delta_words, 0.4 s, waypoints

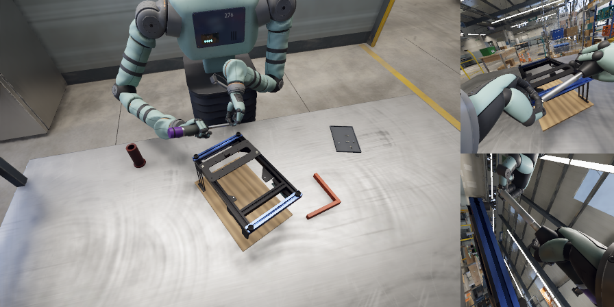R -96 552 514, 60 17 -78, 47 -86 17, 0, tips 31 55 85, 16 28 62, 4 27 61. L -21 587 614, -38 82 -44, -56 18 81, 0, tips 15 -34 89, 16 -45 92, 6 -37 56. Base. Camera 744, -3 77 64, 100 4 0

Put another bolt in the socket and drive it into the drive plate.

R right 1 up 5 near 1 tipnear 5 ccw 2 tipright 3t497504498i501509483m500513486 L tipright 1t500498498i500502499m500500499 B500499500
